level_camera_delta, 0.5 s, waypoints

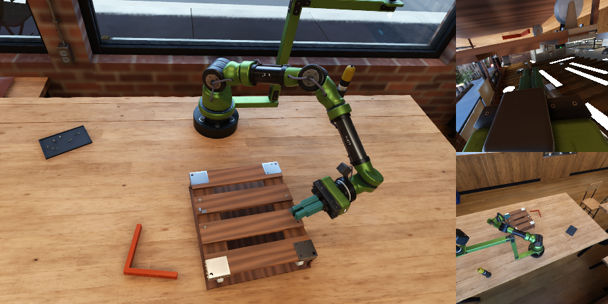R 236 653 395, -90 20 -40, 41 0 -91, 6. Camera 778, 6 74 67, 100 -8 0

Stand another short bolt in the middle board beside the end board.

R519518501499492502494
